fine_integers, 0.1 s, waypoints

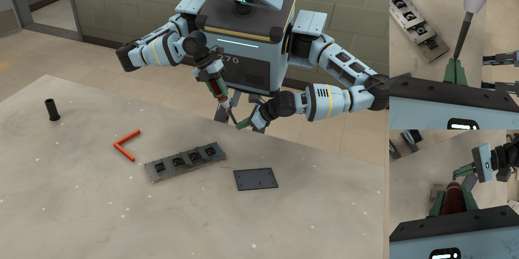R 381 15 246, 0 50 -87, 16 85 50, 36. L 381 103 120, 1 -72 -70, -100 -1 0, 2. Base. Camera 1352 357 921, -70 -32 -64, -42 91 0
38140,1490,24583,-2497,-29865,-8040,3623,38099,10266,12019,17664,-17390,7385,184,0,0,0

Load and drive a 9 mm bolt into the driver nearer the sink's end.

38146,1628,24432,-2490,-29832,-8093,2668,38133,9960,12608,17648,-17261,7399,0,0,3,1
